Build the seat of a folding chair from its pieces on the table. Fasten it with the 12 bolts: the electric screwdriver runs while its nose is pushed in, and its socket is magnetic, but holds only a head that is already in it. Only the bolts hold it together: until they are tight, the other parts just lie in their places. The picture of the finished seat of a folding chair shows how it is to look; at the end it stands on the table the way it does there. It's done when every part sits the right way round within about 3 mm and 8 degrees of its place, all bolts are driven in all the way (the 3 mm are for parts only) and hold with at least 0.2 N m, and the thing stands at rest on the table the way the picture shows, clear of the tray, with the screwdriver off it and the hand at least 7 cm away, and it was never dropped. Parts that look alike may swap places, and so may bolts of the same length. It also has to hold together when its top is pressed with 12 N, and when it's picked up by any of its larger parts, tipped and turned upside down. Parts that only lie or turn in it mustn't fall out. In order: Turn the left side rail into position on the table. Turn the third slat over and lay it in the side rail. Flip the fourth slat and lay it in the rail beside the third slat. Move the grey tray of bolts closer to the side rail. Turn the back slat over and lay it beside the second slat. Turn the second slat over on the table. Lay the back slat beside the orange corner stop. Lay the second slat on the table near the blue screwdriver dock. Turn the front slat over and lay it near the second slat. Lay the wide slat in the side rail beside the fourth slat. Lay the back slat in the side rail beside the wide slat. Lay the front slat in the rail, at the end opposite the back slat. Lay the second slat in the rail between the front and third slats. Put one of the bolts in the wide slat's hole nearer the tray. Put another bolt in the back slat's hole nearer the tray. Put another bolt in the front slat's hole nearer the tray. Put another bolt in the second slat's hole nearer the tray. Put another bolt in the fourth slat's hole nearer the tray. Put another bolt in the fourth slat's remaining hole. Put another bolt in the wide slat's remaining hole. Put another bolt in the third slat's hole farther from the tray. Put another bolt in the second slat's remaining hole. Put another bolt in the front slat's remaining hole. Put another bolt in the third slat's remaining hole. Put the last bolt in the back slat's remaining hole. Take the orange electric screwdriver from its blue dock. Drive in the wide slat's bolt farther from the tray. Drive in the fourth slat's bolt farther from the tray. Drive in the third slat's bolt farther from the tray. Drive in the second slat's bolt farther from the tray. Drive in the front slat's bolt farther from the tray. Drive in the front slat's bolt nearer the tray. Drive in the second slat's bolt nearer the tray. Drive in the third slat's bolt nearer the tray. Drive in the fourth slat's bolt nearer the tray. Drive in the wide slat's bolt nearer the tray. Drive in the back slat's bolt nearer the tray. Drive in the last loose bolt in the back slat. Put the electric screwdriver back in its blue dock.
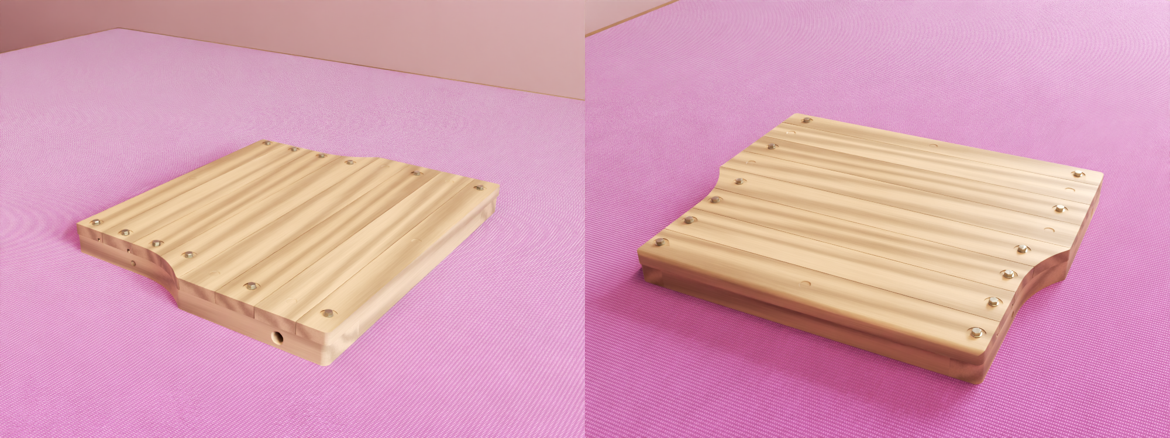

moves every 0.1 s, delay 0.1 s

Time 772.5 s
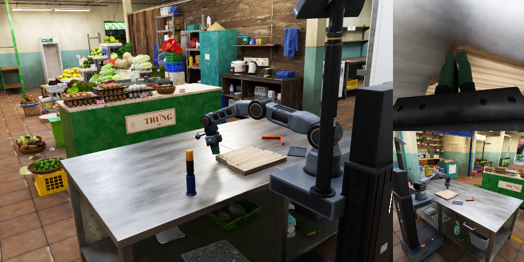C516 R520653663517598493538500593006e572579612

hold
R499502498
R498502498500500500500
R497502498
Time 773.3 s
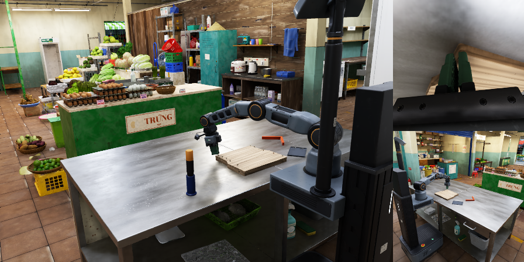C516 R519654662518598494538499593005e571581612

R501501500
hold
R500501499
R500502500
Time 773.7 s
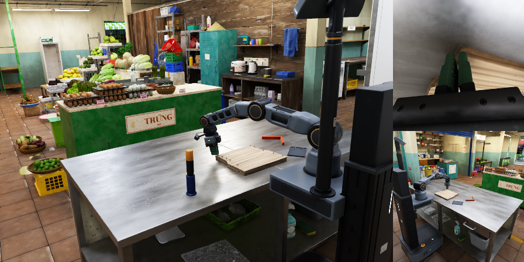C516 R519654662517598494538499593005e571581612

R500502500
R500502500500500501500
R500502500
R500502500500500501500
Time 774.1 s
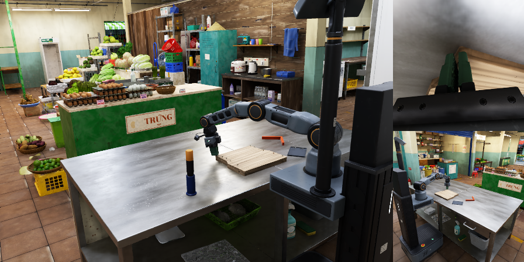C516 R519655662517598494537500593005e571581612

R500502500
R500503500501500501500
hold
R500503500500500501500
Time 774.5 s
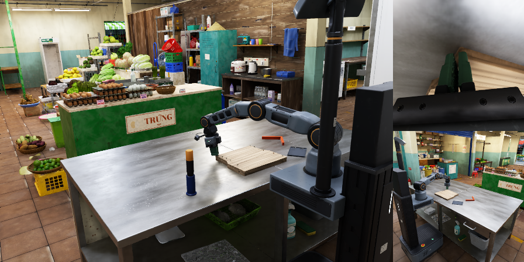C516 R519655662516599494537500593005e572580612

hold
R500502500
hold
R500500500
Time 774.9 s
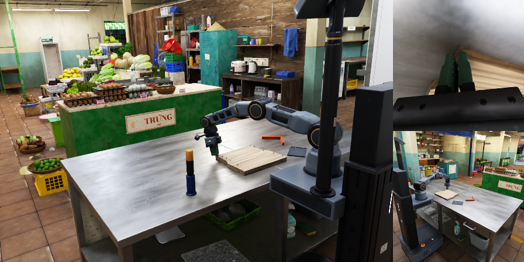C516 R519655662515599494538500593005e572580612

hold
hold
hold
hold
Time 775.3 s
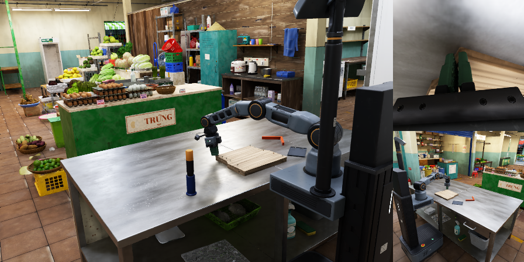C516 R519655662515599494537500593005e572580612

hold
R500500500500500500514
R500500500500500500508
hold
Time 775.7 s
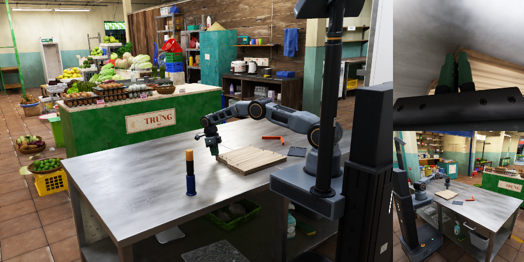C516 R519655662515599494537500593005e572580612

hold
hold
hold
hold
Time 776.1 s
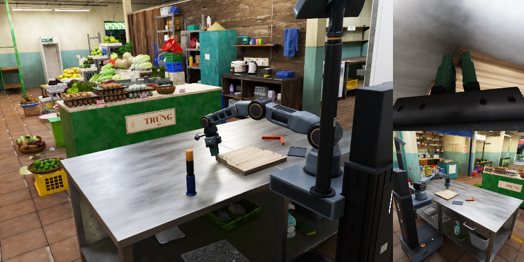C516 R519655662515599494537500593013e572580612

hold
hold
hold
hold
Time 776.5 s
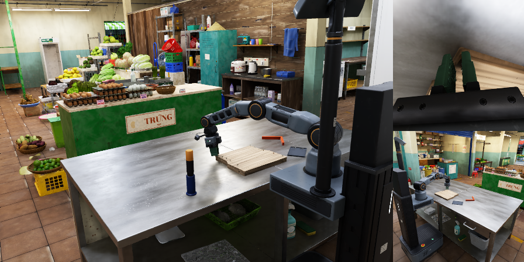C516 R519655662515599494537500593013e572580612

hold
hold
hold
R501498500500500500512
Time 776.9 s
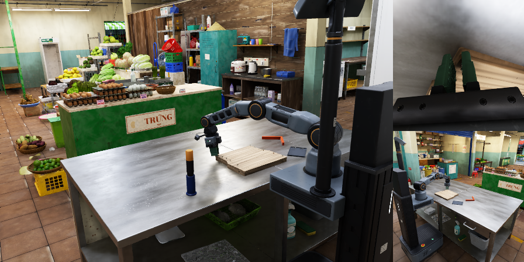C516 R519655662515599494537500593013e572580612

R503488501
R509478503501500502500
R524478506503501506500
R539482508504501510500
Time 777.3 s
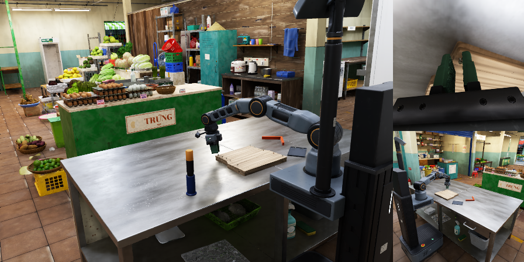C516 R520650663514599495537500593020e573575612

R548488509505501512500
R550493510505502513500
R550497511506502513500
R550497512506502512500
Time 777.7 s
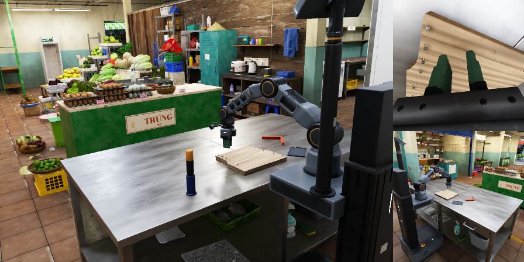C516 R539645667496600501539500592025e588553610

R550497512506502512500
R550497513506501512500
R550498512506501512500
R548500511506501512500
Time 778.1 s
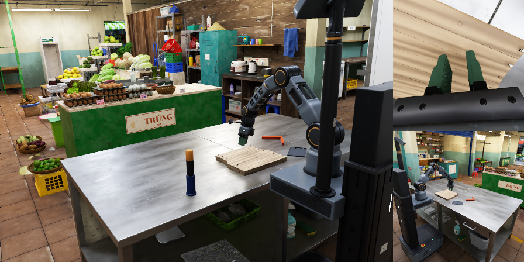C516 R561644673477597510541500591025e603542610

R545501510506501511500
R544501511506501511500
R544501511506501511500
R545501512506501511500
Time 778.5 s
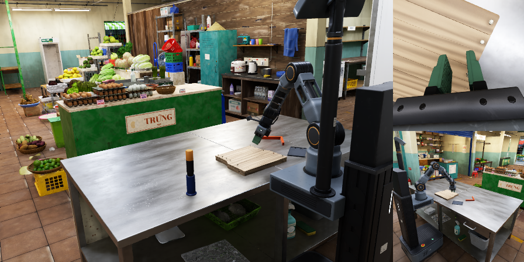C516 R581644678461590519543500590025e616539611

R548501513506501512500
R551502513507501513500
R552502513507501512500
R551502512507502512500
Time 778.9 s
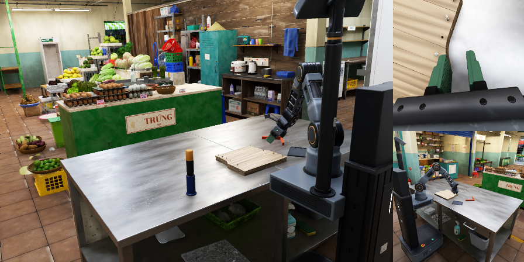C516 R601644684445579527545500590025e629541615

R549503513507502512500
R549504514507501512500
R549504513507501513500
R548505512507502512500
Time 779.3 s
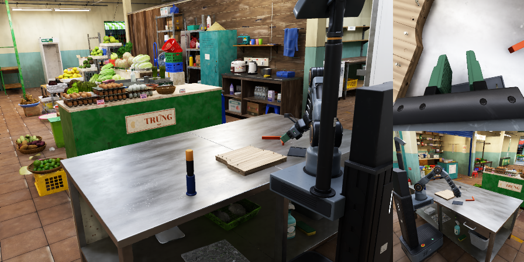C516 R623645690432565535546500589025e644548620

R544509510507502510500
R537514508506501509500
R522516504
R509515501501500502500
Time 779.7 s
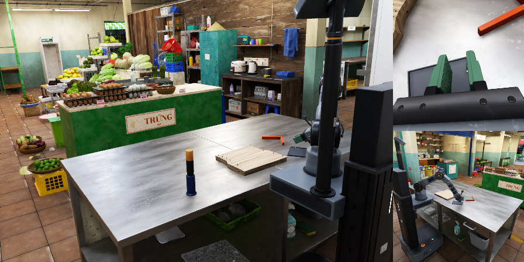C516 R642649695424549542548500588025e657560624

R501509500
hold
hold
hold
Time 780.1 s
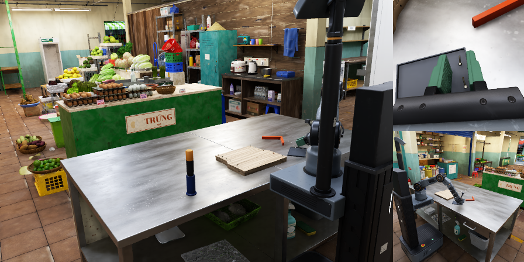C516 R644653695423547542548500588025e660565625

hold
R500500500
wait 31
R499500501500501500486
R495502503500505500500
R491503505500508500500
R490505506500509500500
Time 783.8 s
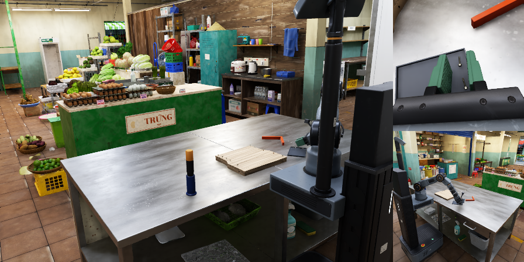C516 R643654696424547545551500586025e659564625

R492507505500508500500
R496507502
R499505501
hold
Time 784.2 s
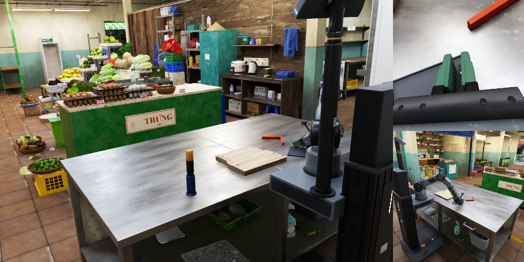C516 R640656698429547553559500580011e656564626

R500501500
R500500500500500500497
R500500500500500500506
hold
R499500499
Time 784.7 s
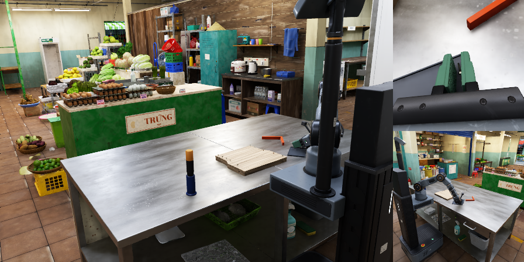C516 R640657698429547553559500580008e657564627

R499500498
R499500498
R499500498
R499501498
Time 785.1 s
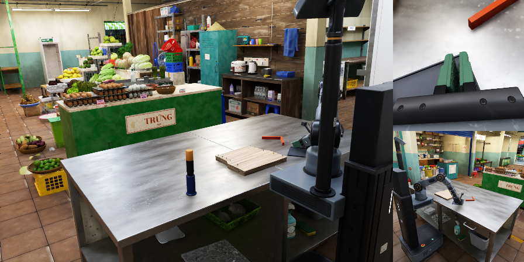C516 R640657697429547553559500580007e656564626

R500502499
R500503500
R500503500
hold
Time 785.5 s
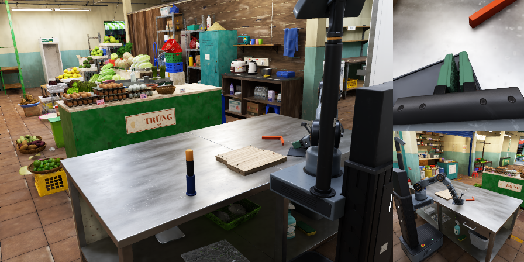C516 R639658697429547553559500580007e657564627

R500500499500500500492
hold
hold
hold
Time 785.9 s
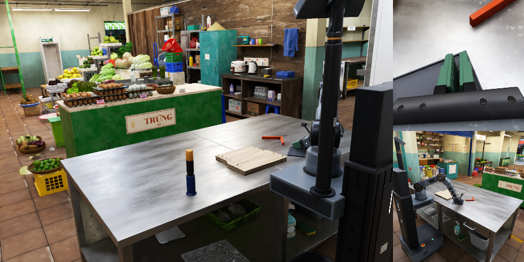C516 R639658697429547553559500580007e657565627

hold
hold
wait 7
R496493499499500498500
R491484498497498495500
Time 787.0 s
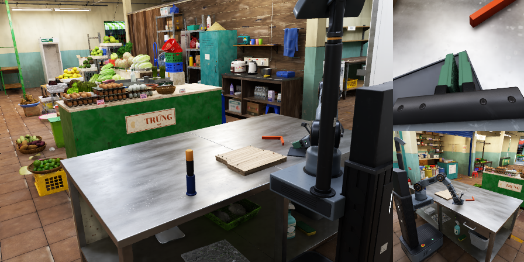C516 R639658697429547552559500580006e657565627

R477485494491494488500
R462493489486491481500
R454497487484490476500
R455497488485489475500
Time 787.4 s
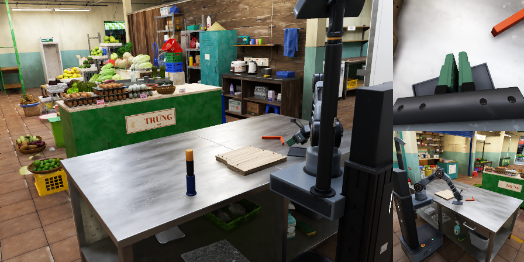C516 R627653693437568538551500586006e648554624

R459496490487490477500
R462496491489490478500
R465497491490491479500
R466497492491492479500
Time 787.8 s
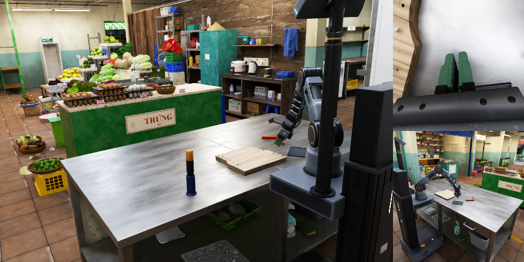C516 R610652688462591516538500593006e631547620

R464496491491491477500
R462495490491490475500
R462494491492491475500
R464494492494492476500
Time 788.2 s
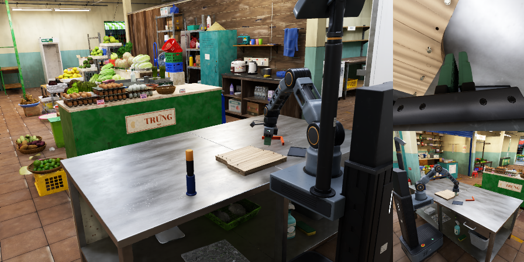C516 R594650684495600501524500597006e616547619

R473497494496494482500
R484502496498496490500
R493504498499498496500
hold
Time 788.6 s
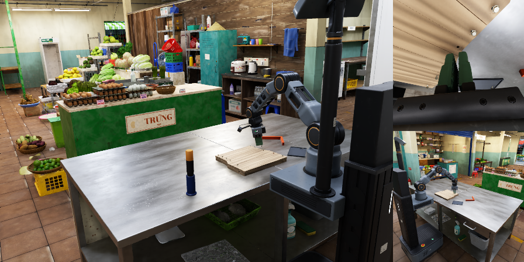C516 R584649681518598497517500599006e604551619

hold
hold
hold
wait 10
R496503501
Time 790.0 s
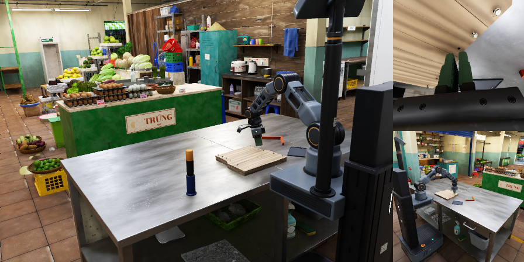C516 R584649681518598497517500599006e603552619

R491507502
R491509502
R495508501
R498506500
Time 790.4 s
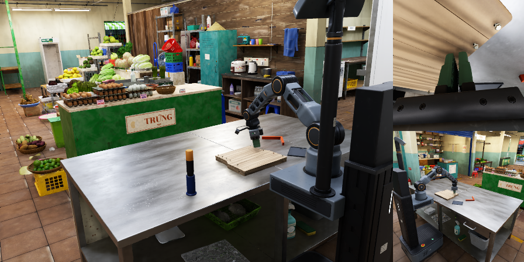C516 R581652682519598497517500599006e601554620

R499504500
R500502501
hold
hold
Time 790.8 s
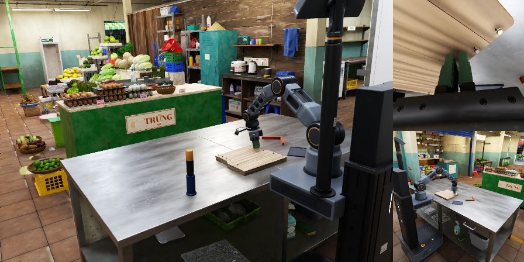C516 R581653682519598497517500599006e601555621

hold
hold
hold
R500500500
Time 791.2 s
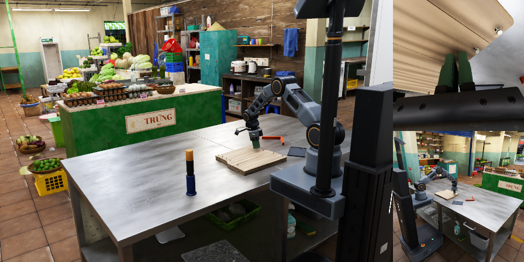C516 R581653682519598497517500599006e601555621

R500499501
R500500501
R500501500
R500502500
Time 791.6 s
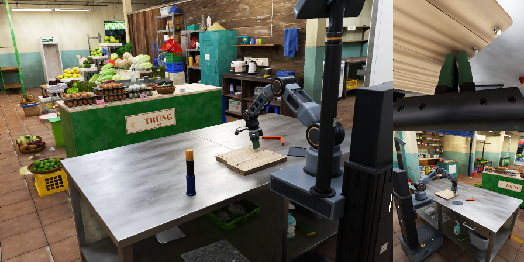C516 R581653682518598497517500599006e601555621

R500502500
hold
hold
hold
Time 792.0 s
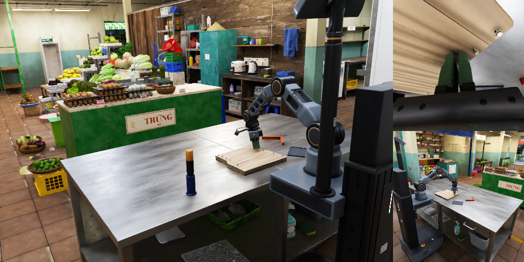C516 R581654682518598497517500599006e601556621

hold
hold
hold
R500501500
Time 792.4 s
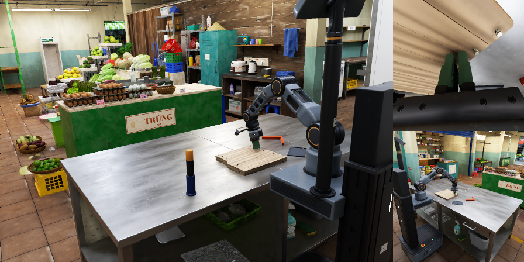C516 R581654682518598497517500599006e601556621

R500502500
R500502500
R500502500500500500514
R500501500500500500508
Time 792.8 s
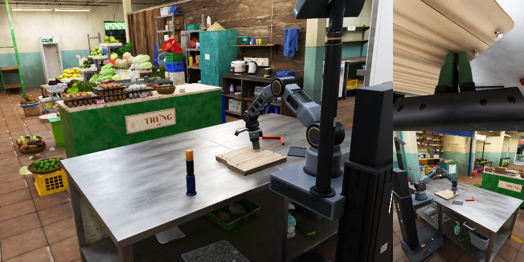C516 R581655682518598497516500599006e601556621

hold
hold
hold
hold
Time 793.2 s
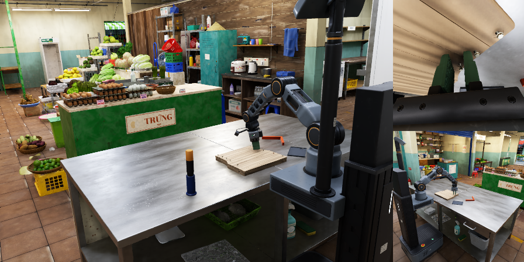C516 R581655682518598497517500599014e601556621

hold
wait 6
R500499500500500500512
R504495503500500502500
R509489508501500505500
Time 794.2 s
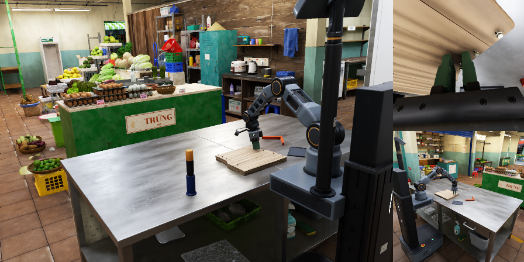C516 R581655682518598497516500599014e601556621

R520490517502501510500
R530496525503502515500
R537502530504502518500
R538503531504502519500
